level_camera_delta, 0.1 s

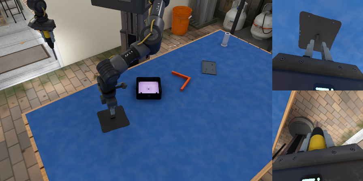R -528 602 1060, 0 100 0, -99 0 11, 36. L -143 802 676, 0 100 0, 35 0 -94, 24. Base. Camera 873, -1 70 72, 100 2 0

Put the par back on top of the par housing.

R500499500500500500464 L500509500 B500500500
